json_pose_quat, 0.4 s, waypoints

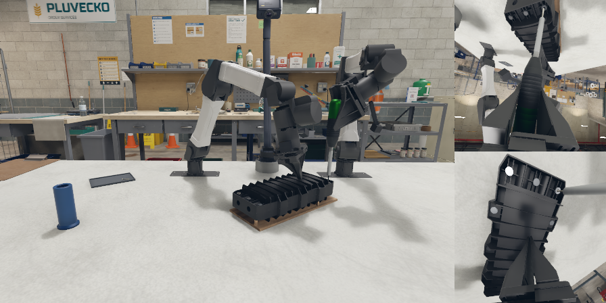R 332 48 86, 14 21 -97, 42 87 25, 2. L 302 146 224, 9 -82 -56, 99 10 1, 35. Camera 1019 -143 312, -97 -3 -22, -3 100 0
{"right": {"position": [0.332, 0.048, 0.086], "rotation": [0.043, 0.223, 0.966, 0.119], "gripper": 0.002}, "left": {"position": [0.302, 0.146, 0.224], "rotation": [0.352, 0.594, 0.653, -0.311], "gripper": 0.035}}

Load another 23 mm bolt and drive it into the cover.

{"right": {"position": [0.331, 0.048, 0.086], "rotation": [0.042, 0.223, 0.967, 0.118], "gripper": 0.003}, "left": {"position": [0.301, 0.146, 0.228], "rotation": [0.358, 0.596, 0.649, -0.308], "gripper": 0.025}}
